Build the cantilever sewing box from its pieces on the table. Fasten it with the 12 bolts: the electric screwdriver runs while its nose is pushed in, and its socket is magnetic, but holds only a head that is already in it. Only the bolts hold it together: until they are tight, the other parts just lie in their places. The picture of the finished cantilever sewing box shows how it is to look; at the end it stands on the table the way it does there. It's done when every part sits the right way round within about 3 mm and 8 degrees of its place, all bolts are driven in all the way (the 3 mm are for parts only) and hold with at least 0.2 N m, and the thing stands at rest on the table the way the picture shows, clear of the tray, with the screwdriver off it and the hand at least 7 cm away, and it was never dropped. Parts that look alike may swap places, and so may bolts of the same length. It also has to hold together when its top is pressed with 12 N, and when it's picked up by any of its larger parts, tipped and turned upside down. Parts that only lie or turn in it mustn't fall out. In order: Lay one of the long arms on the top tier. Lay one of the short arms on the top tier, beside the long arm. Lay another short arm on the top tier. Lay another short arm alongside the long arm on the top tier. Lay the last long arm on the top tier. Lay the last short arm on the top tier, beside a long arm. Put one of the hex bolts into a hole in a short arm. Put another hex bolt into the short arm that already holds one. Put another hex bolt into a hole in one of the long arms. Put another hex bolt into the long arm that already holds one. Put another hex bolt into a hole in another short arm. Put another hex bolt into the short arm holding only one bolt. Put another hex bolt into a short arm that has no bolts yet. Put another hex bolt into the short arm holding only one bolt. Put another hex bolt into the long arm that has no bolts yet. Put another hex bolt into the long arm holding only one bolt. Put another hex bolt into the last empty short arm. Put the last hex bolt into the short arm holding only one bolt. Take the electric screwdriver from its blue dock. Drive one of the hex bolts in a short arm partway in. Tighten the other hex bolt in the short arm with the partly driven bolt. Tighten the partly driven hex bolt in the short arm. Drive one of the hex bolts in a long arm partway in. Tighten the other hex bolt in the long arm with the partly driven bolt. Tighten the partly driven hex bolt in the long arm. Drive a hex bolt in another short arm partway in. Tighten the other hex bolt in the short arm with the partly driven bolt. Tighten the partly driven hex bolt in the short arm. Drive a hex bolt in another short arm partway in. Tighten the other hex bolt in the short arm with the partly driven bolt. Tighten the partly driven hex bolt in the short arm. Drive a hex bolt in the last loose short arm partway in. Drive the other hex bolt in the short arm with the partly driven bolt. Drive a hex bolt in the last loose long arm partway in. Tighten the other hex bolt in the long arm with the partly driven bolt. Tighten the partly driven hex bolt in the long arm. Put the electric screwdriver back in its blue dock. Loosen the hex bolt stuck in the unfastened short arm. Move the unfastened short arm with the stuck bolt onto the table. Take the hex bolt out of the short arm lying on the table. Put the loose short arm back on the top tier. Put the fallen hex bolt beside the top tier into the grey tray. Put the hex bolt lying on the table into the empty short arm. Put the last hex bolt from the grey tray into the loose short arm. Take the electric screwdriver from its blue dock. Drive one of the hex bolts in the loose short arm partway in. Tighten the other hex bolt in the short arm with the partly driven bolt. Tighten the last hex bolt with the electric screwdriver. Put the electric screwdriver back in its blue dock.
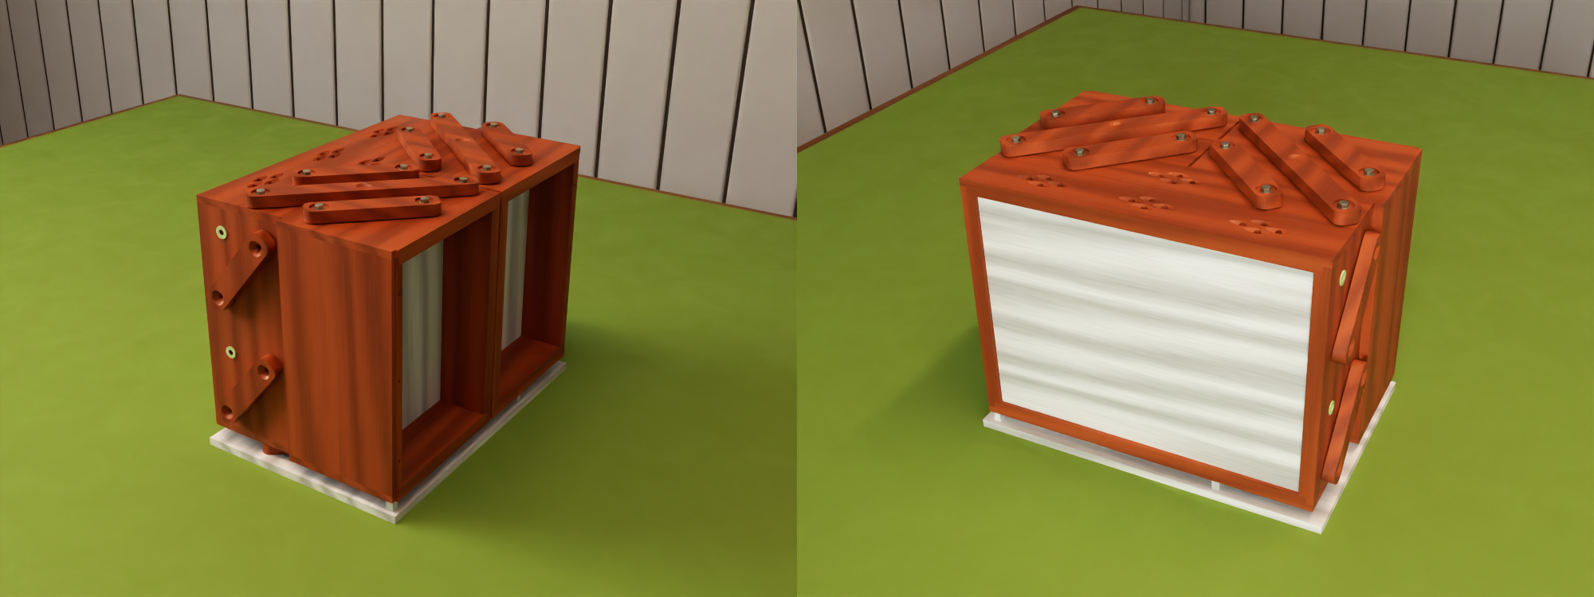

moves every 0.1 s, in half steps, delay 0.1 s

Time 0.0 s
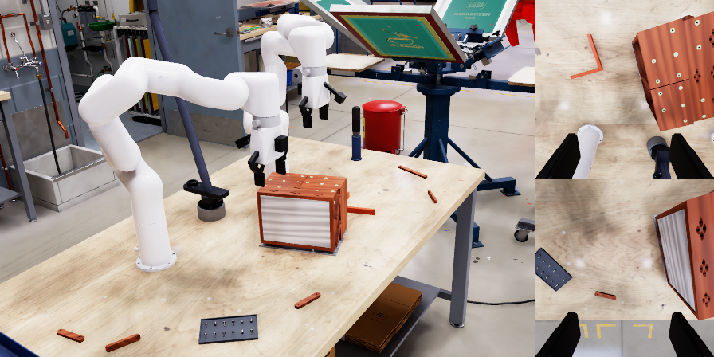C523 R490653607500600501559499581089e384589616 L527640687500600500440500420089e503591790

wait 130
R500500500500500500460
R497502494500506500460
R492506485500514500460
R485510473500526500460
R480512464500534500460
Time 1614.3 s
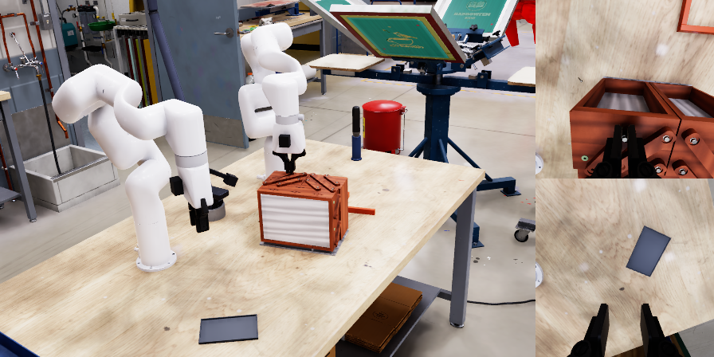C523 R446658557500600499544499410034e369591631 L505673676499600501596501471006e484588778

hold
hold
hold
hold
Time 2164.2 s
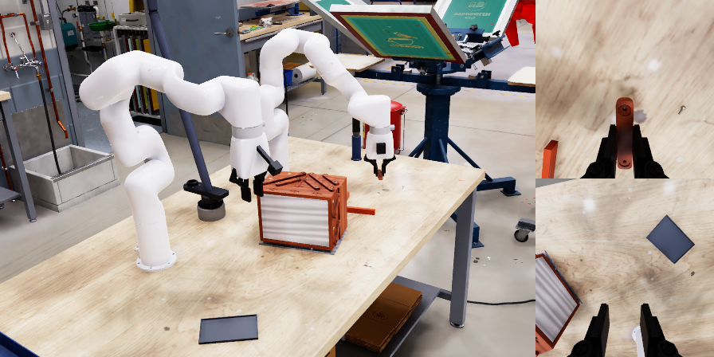C523 R478651580499600499428499431034e386587633 L589708743500600500600500491016e506588762

L421438455500524502500
L420440457500524502500
L420444457500524502500
L419442455500524502500
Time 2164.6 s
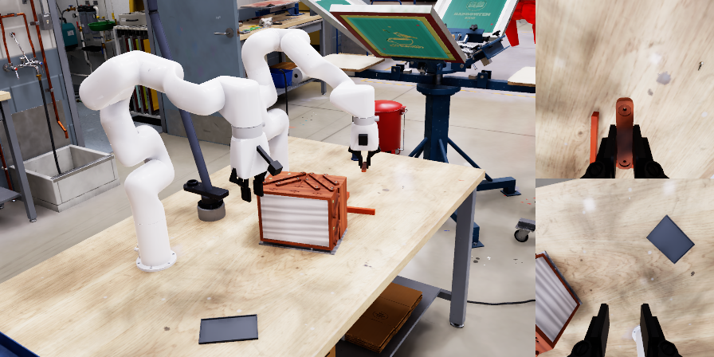C523 R478651580499600499428499431034e386587633 L572696734500600500597500474016e487587770

L419442455500526502500
L417442456500526502500
L417446456500524504500
L419446454500524504500
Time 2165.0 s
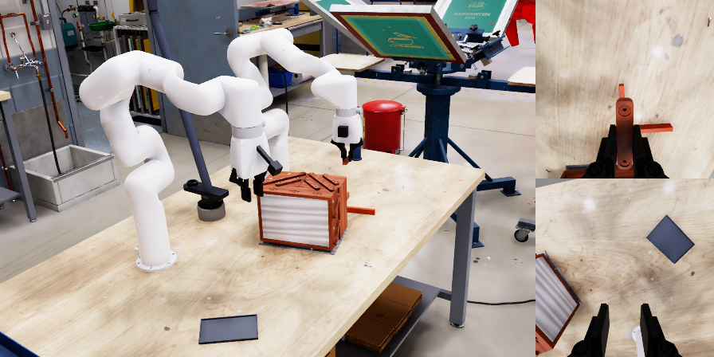C523 R478651580499600499428499431034e386587633 L556684725501600500590499457016e471591781

L419448452500526504500
L415450450500528502500
L413452450500528502500
L413456452500526502500
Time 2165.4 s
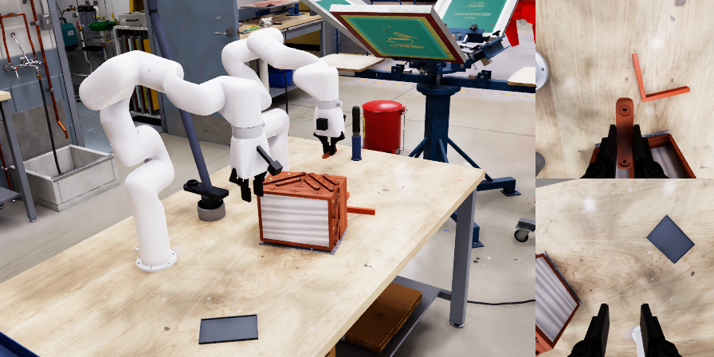C523 R478651580499600499428499431034e386587633 L539674715501600501581500441016e464597790

L409458448498528502500e500512526
L409466450500528504500
L409470448500528502500
L406476447500528502500
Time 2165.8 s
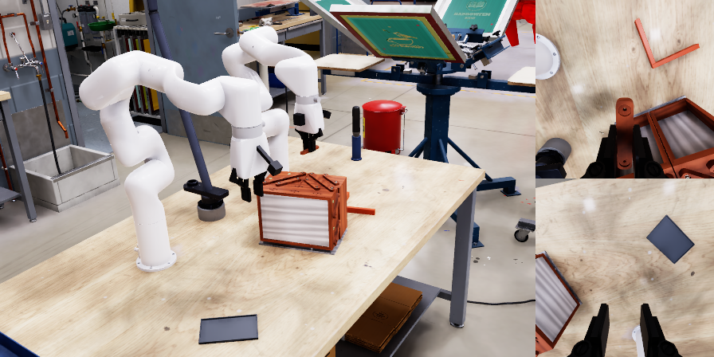C523 R478651580499600499428499431034e386587633 L520666705500600501568500427016e464600797

L406482443500530502500
L406484441500530502500
L412486440500528502500
L417492436498526502500
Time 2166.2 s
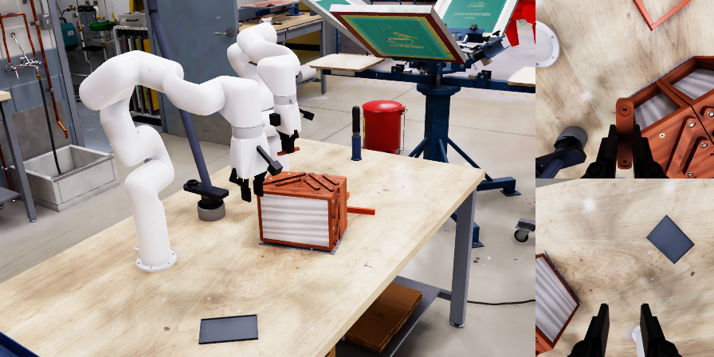C523 R478651580499600499428499431034e386587633 L501662694500600501552501414016e469598797

L442502441498520502500
L472508455498512502500
L493510469
hold
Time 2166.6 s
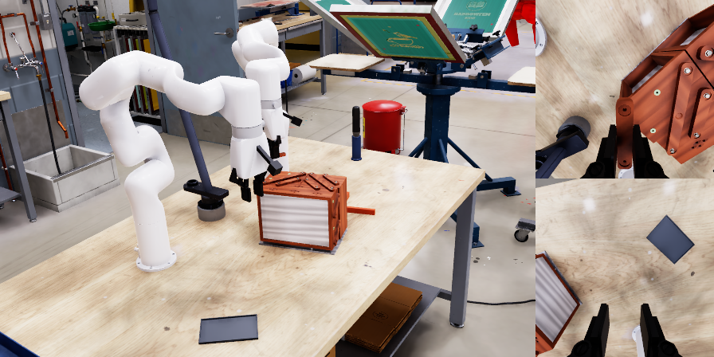C523 R478651580499600499428499431034e386587633 L491663684500600501541501409016e474593790

L502502496
hold
hold
hold
L500500500
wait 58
L500500498
L505506487
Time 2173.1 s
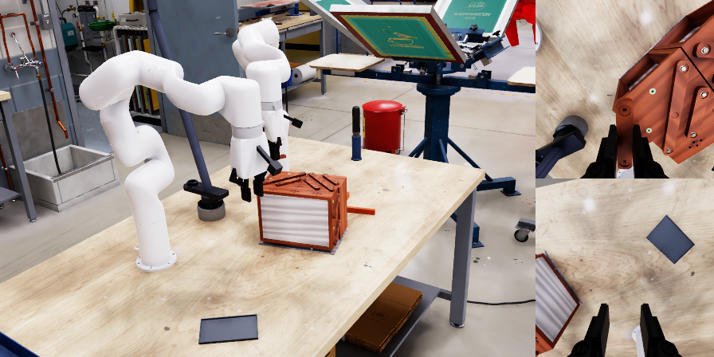C523 R478651580499600499428499431034e386587633 L492663682499600500541501409016e475592788

L512514475
L517522468
L517524466
L513528471
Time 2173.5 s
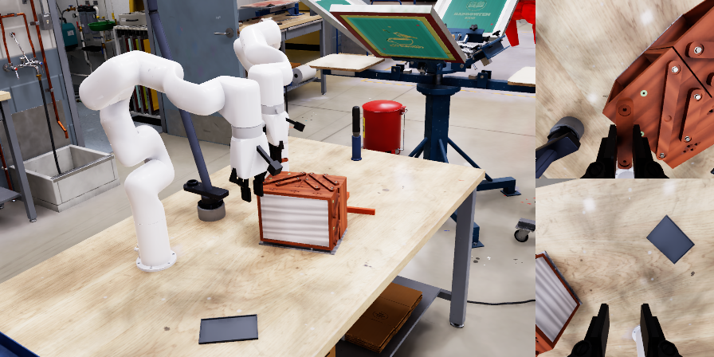C523 R478651580499600499428499431034e386587633 L493666678499600501541501409016e477590783

L508530481
L503520492500502498500
hold
hold
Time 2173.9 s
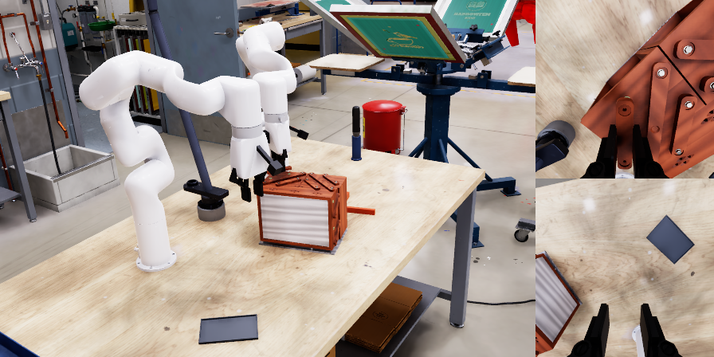C523 R478651580499600499428499431034e386587633 L496671674499600501541501409016e479589777

hold
hold
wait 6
L500500498500500500508
L502506498
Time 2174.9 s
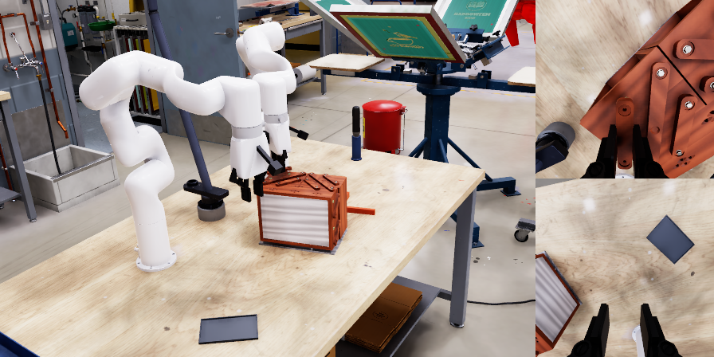C523 R478651580499600499428499431034e386587633 L496671674500600501540501409016e479589778

L502514498
L502518500
L500514500
L500510500
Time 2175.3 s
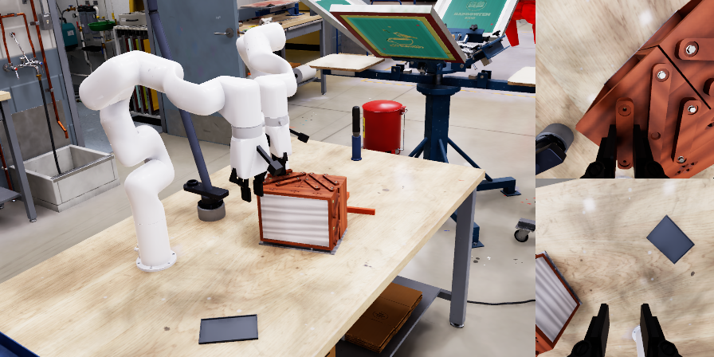C523 R478651580499600499428499431034e386587633 L496674673500600501540501409017e480588777

L500508500
L500504500
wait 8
L500502502
L500502502500500500514
L500502502500500500505
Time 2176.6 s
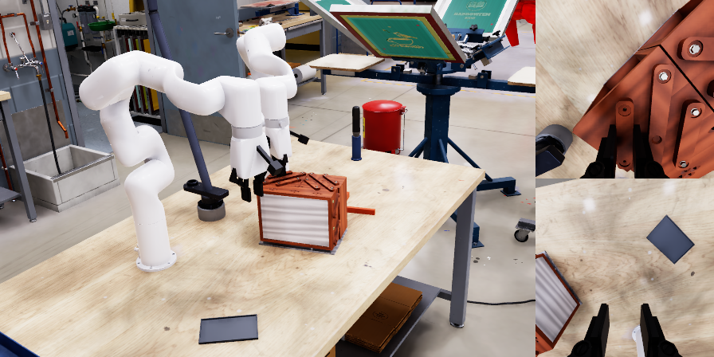C523 R478651580499600499428499431034e386587633 L496675673500600501540501409017e480588776

hold
L500498498
hold
hold
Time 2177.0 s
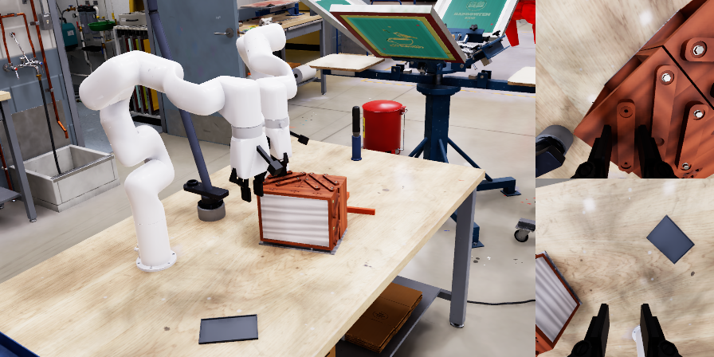C523 R478651580499600499428499431034e386587633 L496675674500600501540501409025e480588776

L500498500
L500492500
L500484500500500500509
L498472502
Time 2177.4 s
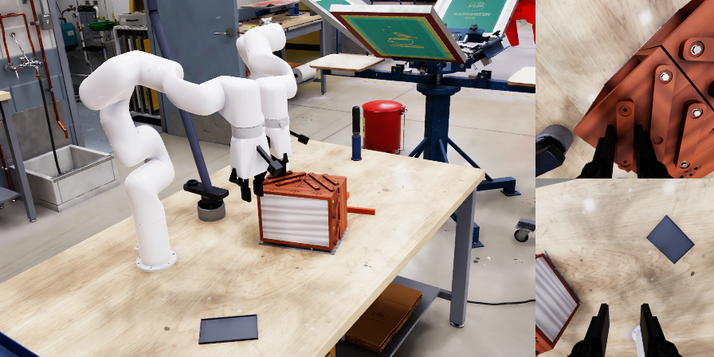C523 R478651580499600499428499431034e386587633 L496674674500600501540501409022e480588777

L497466506
L493458513
L492462519
L493476515
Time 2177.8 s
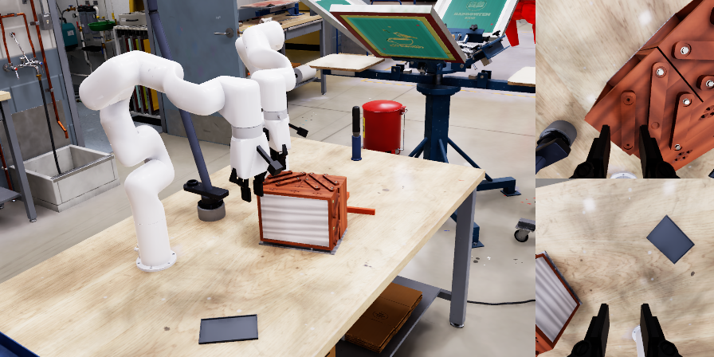C523 R478651580499600499428499431034e386587633 L495668675500600501540501409030e478589780

hold
hold
hold
hold
hold
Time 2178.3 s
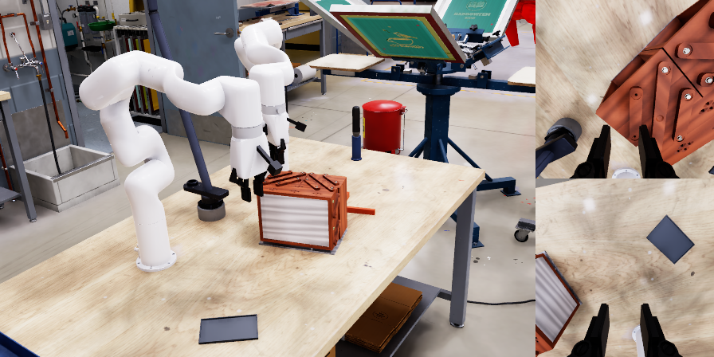C523 R478651580499600499428499431034e386587633 L494665677500600501540501409031e478590782

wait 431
L500494500
L500488500
L510482501498498502500
L523484506498496502500
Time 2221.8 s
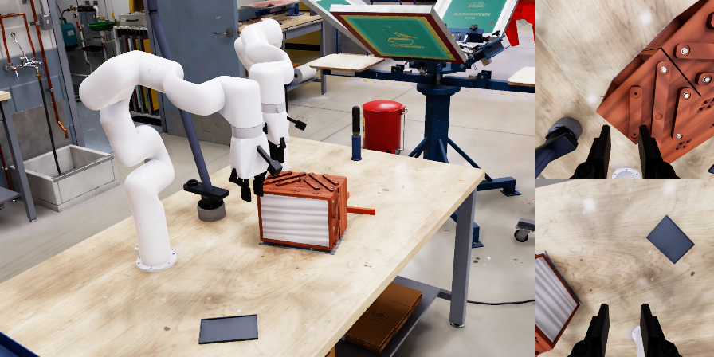C523 R478651580499600499428499431034e386587633 L494663677500600501540501408031e477590782

L550492515498492504500
L572498521499488506495
L597504527497484508500
L599506529497484506500
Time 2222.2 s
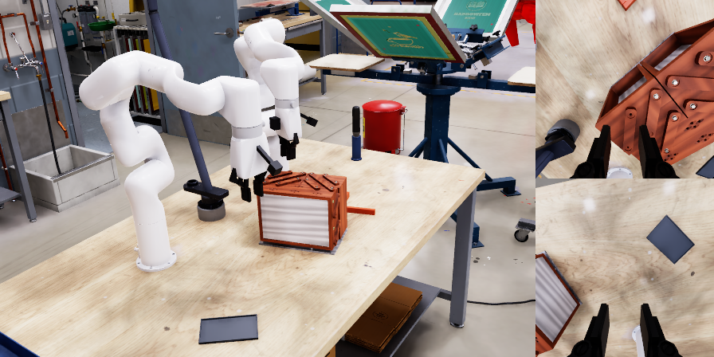C523 R478651580499600499428499431034e386587633 L506662680496600499546501411029e477590783

L604510532497484506500
L603510530497484506500
L605510530495484507500
L601512530495484507500
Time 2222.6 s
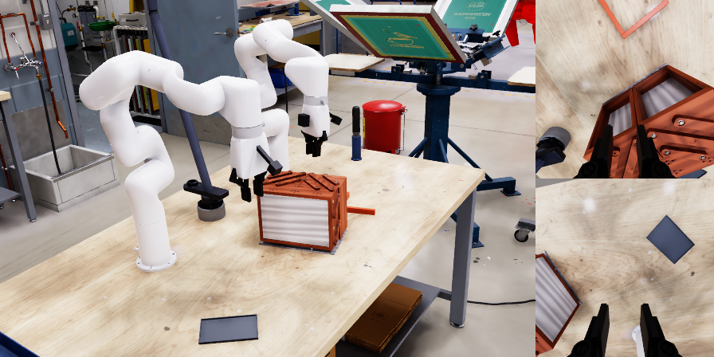C523 R478651580499600499428499431034e386587633 L527663686491600495556501417026e478590782

L602516534493484509500
L602518534491484509500
L600524537491482511500
L594526537489484511500
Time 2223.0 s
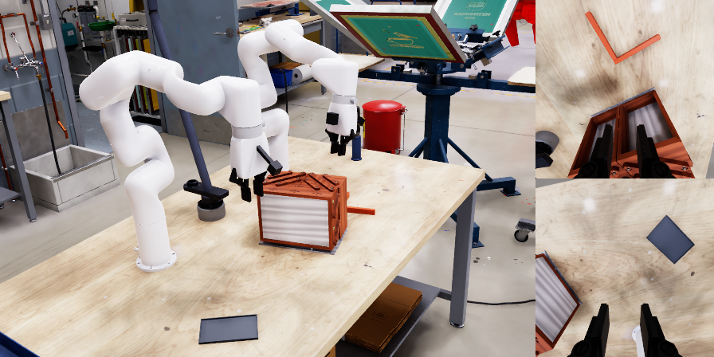C523 R478651580499600499428499431034e386587633 L548667693486598489565501424026e482588777

L595530545487482513500
L589530548485484513500
L585536552483482516500
L584542554479482516500
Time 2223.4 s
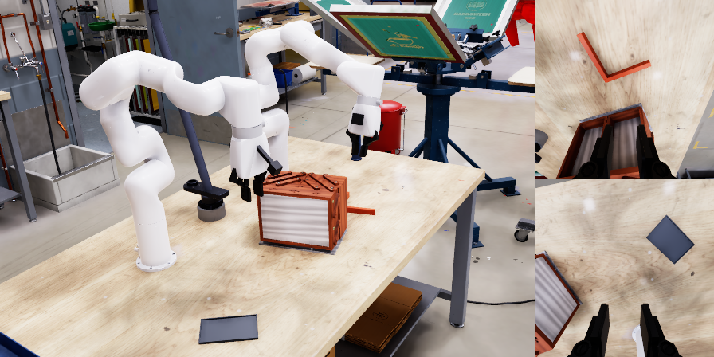C523 R478651580499600499428499431034e386587633 L567673702478595478573501432026e490587771

L578546555477484516500
L578550559475482516500
L572552559474482519500
L566554560474484519500
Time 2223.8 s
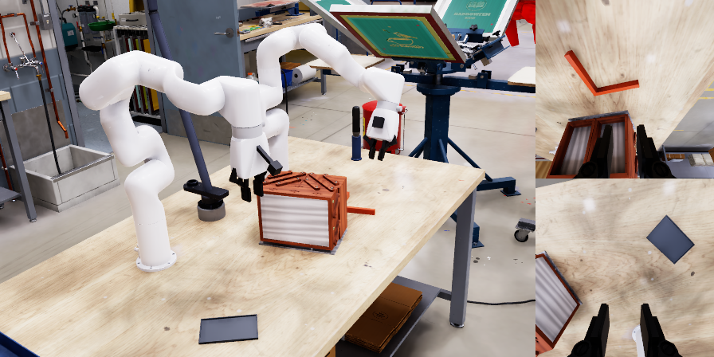C523 R478651580499600499428499431034e386587633 L583682714471587460581500442026e503587763

L562556562471484517500
L562558560469484517500
L560562563469482517500
L560564561469484517500
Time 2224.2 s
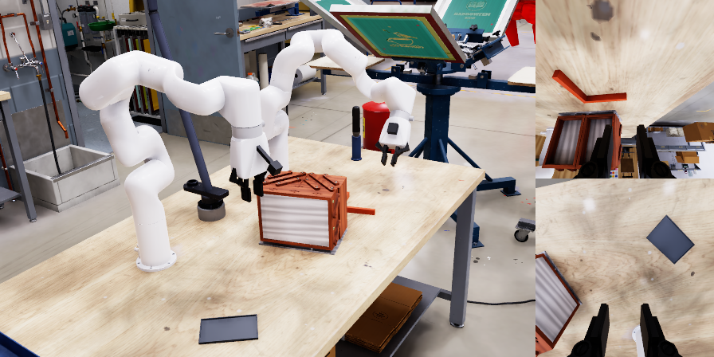C523 R478651580499600499428499431034e386587633 L597694726466573440587500451026e522593755

L558564561469484515500
L558568561469484513500
L551570553473486511500
L544570544477488510500
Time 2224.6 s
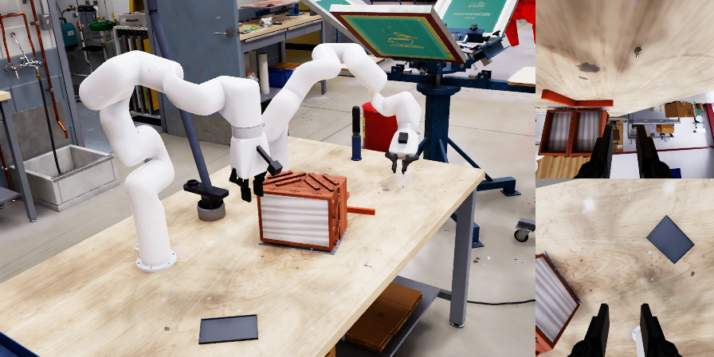C523 R478651580499600499428499431034e386587633 L609707739468556423592500461026e545608757

L527558526485492508500
L513542513492496503500
L504520502
hold
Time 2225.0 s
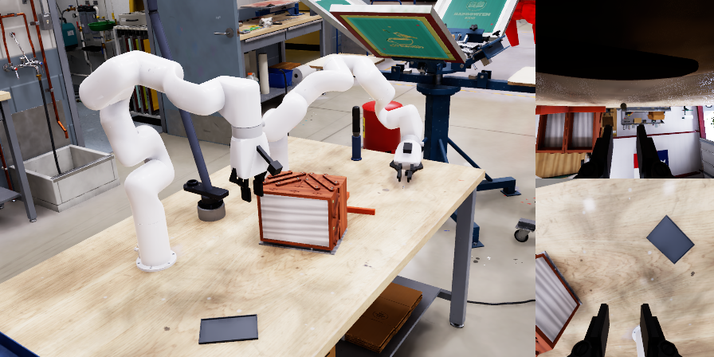C523 R478651580499600499428499431034e386587633 L614718744469547417594500465026e556622764

hold
hold
hold
hold
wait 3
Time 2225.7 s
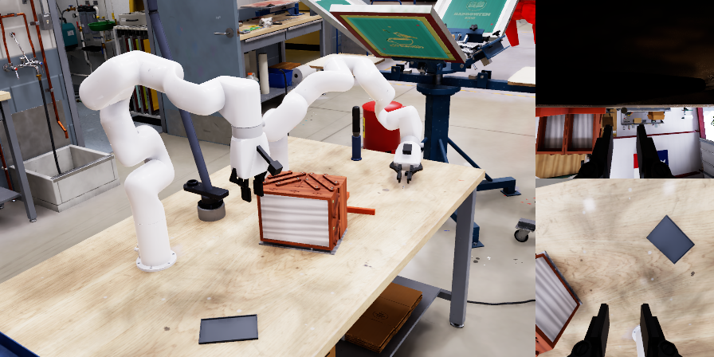C523 R478651580499600499428499431034e386587633 L614718744469547417594500465026e556622764

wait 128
R499500506500496500500
R498502516502488502500
R499502530502478504500
R498504544502470504500
R497502553504464504492
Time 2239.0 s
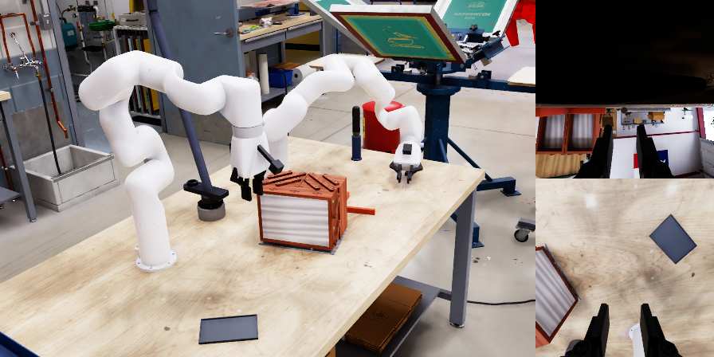C523 R478651583498600500433499425034e385587633 L614718744469547417594500465026e556622764

R495504555505462506500
R495506555505460508500
R497504557503460508500
R499504556503460506500
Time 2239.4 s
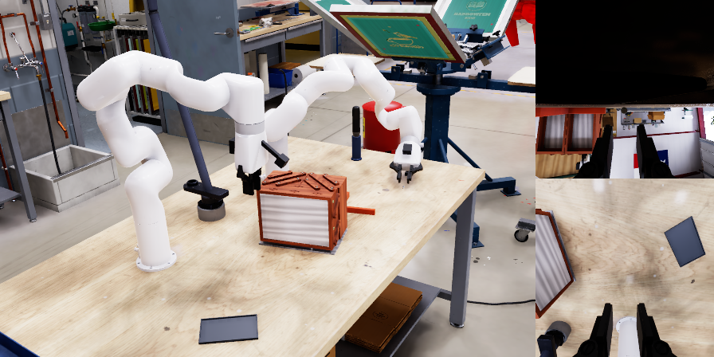C523 R477652594494600502455499411026e383587634 L614718744469547417594500465026e556622764

R499504556503462506500
R497506557503462508500
R497504555501462508500
R495506553501462508500
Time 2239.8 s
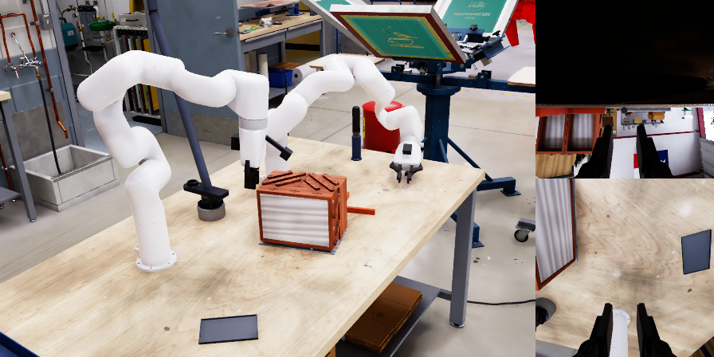C523 R477653605489599501482499402026e382588634 L614718744469547417594500465026e556622764

R497504553501462506500
R497504555501462506500
R497502555501460508500
R497504555499460508500
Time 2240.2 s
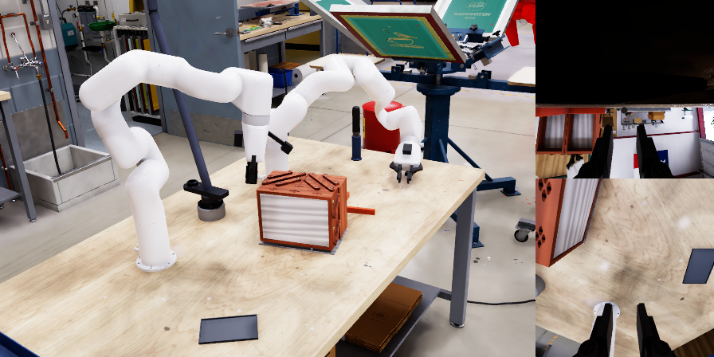C523 R476654616485599497509499400026e381588634 L614718744469547417594500465026e556622764

R499504554499462506500
R497504555499462506500
R497504553497462506500
R497504555497462506500
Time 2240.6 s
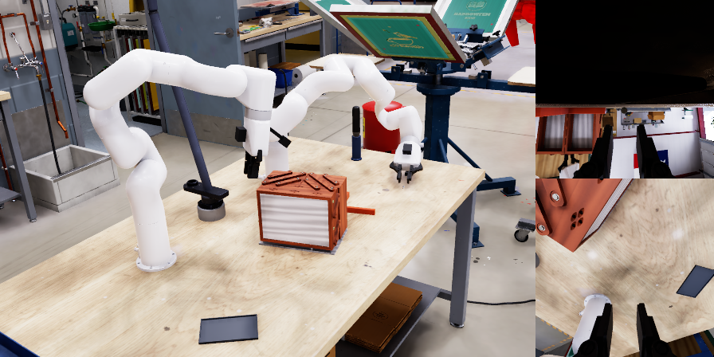C523 R476654627481598492537499407026e382588633 L614718744469547417594500465026e556622764

R497504555497462506500
R497504553497462506500
R497504557497460506500
R499504554496462504500
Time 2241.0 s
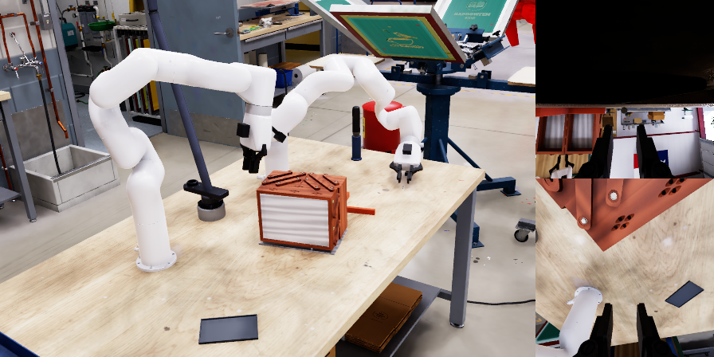C523 R475655638480597484561499421026e383587633 L614718744469547417594500465026e556622764

R497506557494460505500
R499506554494460505500
R499506554494462505500
R501504554494462503500
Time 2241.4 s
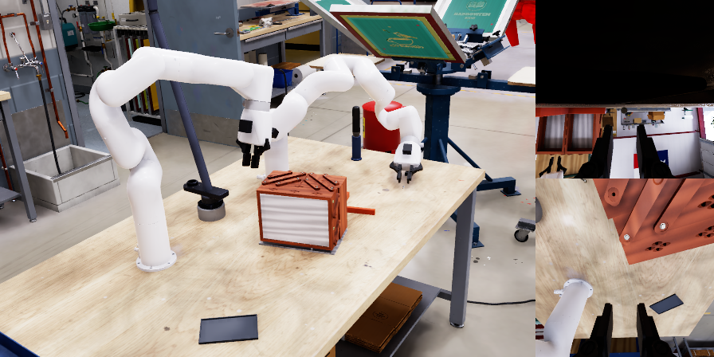C523 R475656650483595475581499441026e385587633 L614718744469547417594500465026e556622764

R499504556494462503500
R499504552494462503500
R499504552494462503500
R499504554494460503500
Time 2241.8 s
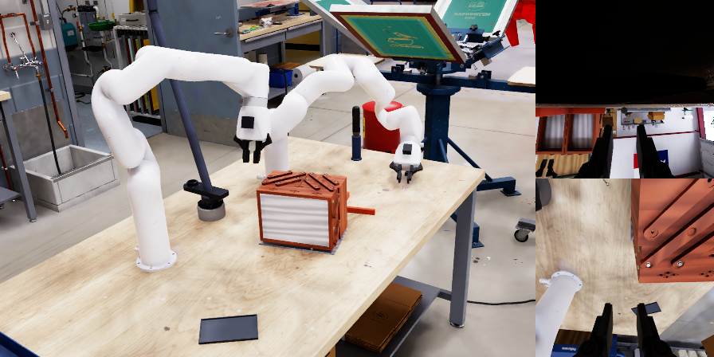C523 R475657661488594467593499464026e388587634 L614718744469547417594500465026e556622764

R499504554492460501500
R499504554494462501500
R499504552494462501500
R501504552494462499500
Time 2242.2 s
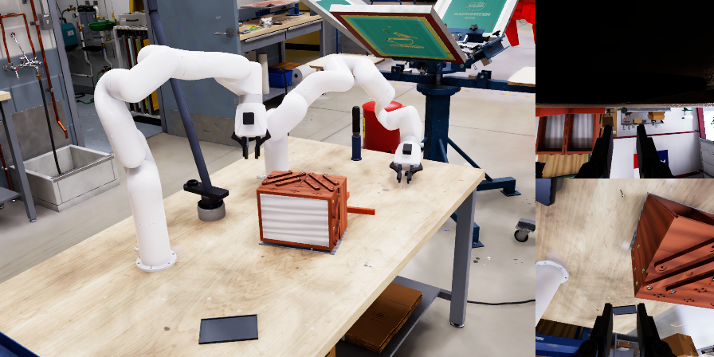C523 R475658672498592461600499492026e391587636 L614718744469547417594500465026e556622764

R499504554494462499500
R499502556494460499500
R499504554494462499500
R499504548494466499500
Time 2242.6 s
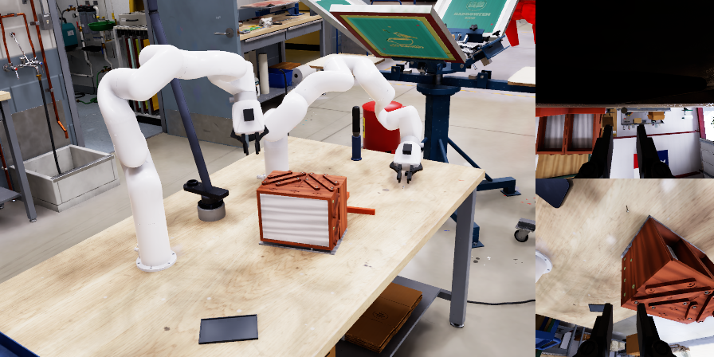C523 R475659683509590458598499520026e393587637 L614718744469547417594500465026e556622764

R499504536496474498500
R500502524498484498500
hold
R500500502500498498500
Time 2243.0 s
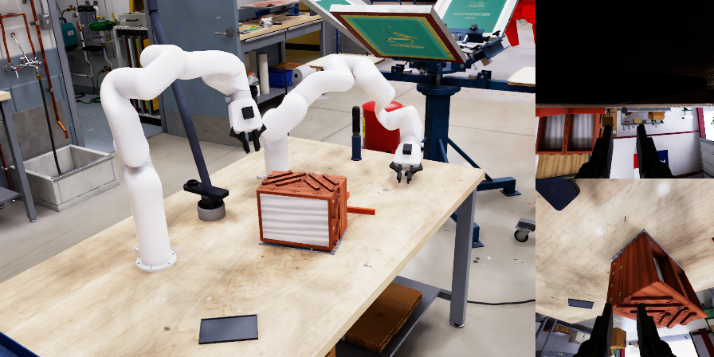C523 R475660691518589457593499538026e395587638 L614718744469547417594500465026e556622764

hold
hold
hold
hold
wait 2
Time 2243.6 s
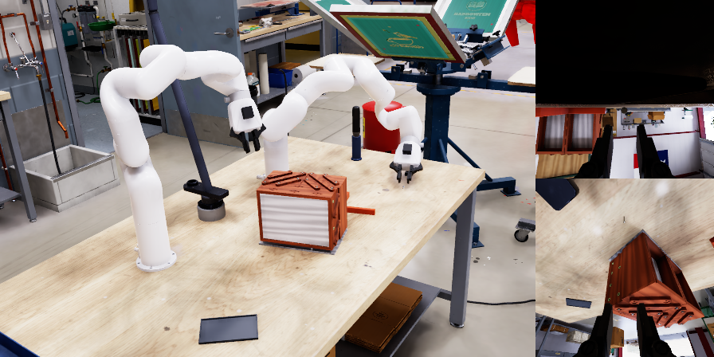C523 R475660692519588457592499539026e395587638 L614718744469547417594500465026e556622764

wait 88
R500504500
R502522498
R502542496
R501558494
R502560496
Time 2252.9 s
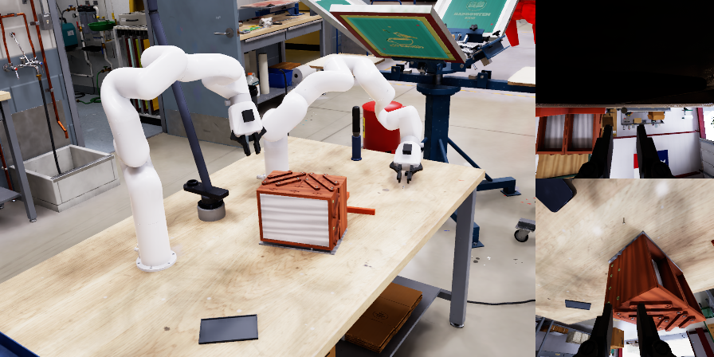C523 R475664691519588457592499539026e395587639 L614718744469547417594500465026e556622764

R501562494
R501560494
R501560494
R501562494
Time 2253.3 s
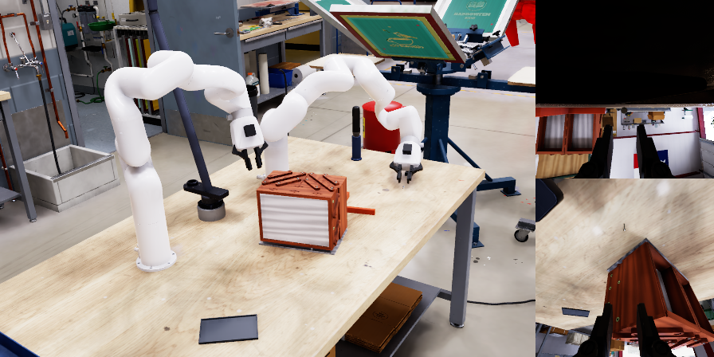C523 R475676690519588457592499539026e398587640 L614718744469547417594500465026e556622764

R503562494
R503560494
R503560494
R502560496
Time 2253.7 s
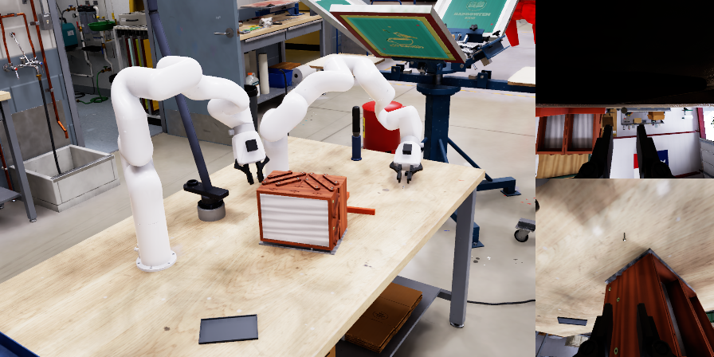C523 R476689689519588457592499539026e403587641 L614718744469547417594500465026e556622764

R502560496
R499562494
R501560494
R502560496
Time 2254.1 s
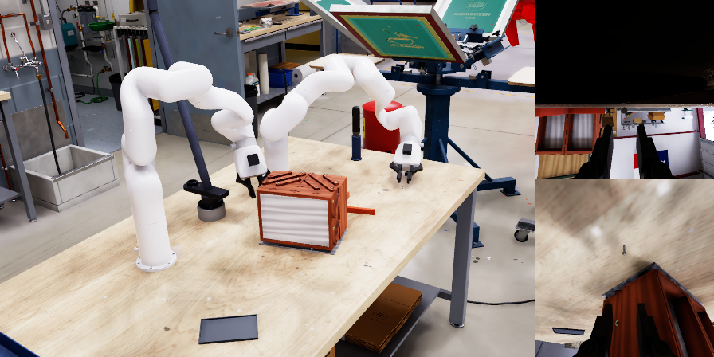C523 R476701688519588457592499538026e410589644 L614718744469547417594500465026e556622764

R504560496
R502556496
R500542498
R500526500
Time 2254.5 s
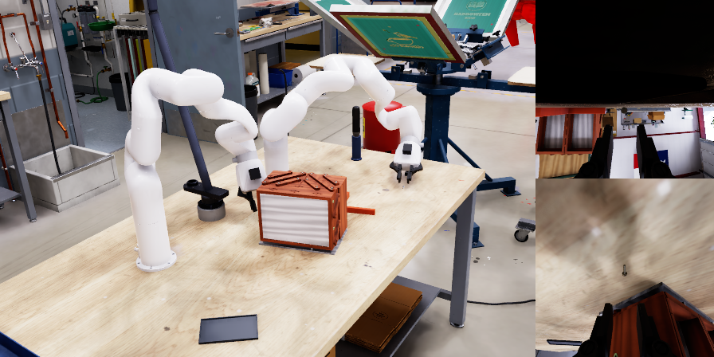C523 R477714687519588457592499538026e418591646 L614718744469547417594500465026e556622764

R500512502
hold
hold
hold
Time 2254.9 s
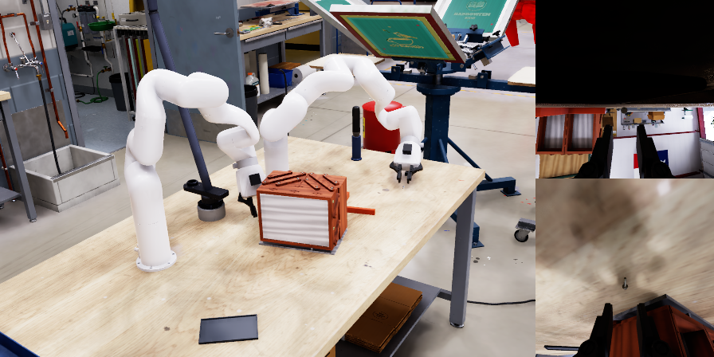C523 R477717687519588457592499539026e421593647 L614718744469547417594500465026e556622764

hold
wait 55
R500500500500500502486
R500504498
R500510498500500500500
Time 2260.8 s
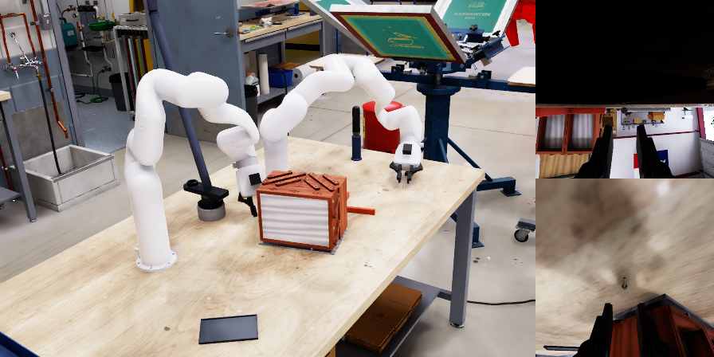C523 R477717687519588457592499539025e421593647 L614718744469547417594500465026e556622764

R498514500
R498512502
R500510502
R500512500
